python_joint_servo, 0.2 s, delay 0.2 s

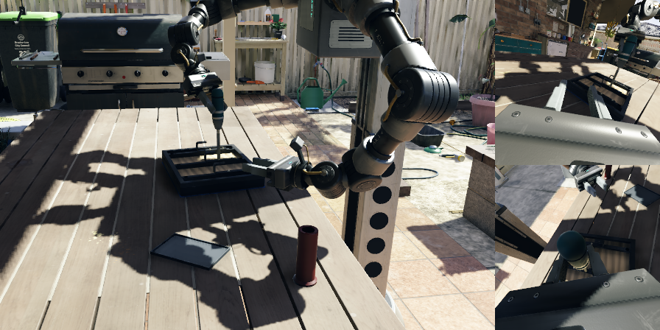R joints 78 17 -104 93 -42 29 -138, 398 38 212, -49 60 -63, 78 63 -2, 36. L joints -22 60 -55 103 45 31 -140, 313 323 131, 81 -58 -2, -58 -81 1, 40. Torso joints 837. Base. Camera 407 1458 543, -7 -94 -34, -100 7 2
right.servo_j([1.367, 0.292, -1.811, 1.620, -0.732, 0.502, -2.406])
right.gripper.move(0.036)
left.servo_j([-0.377, 1.052, -0.967, 1.804, 0.785, 0.545, -2.448])
left.gripper.move(0.040)
torso.move(0.837)
base.move(0.000, 0.000, 0.000)

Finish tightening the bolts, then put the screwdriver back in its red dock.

right.servo_j([1.369, 0.297, -1.808, 1.624, -0.730, 0.503, -2.407])
right.gripper.move(0.026)
left.servo_j([-0.378, 1.052, -0.968, 1.803, 0.785, 0.546, -2.449])
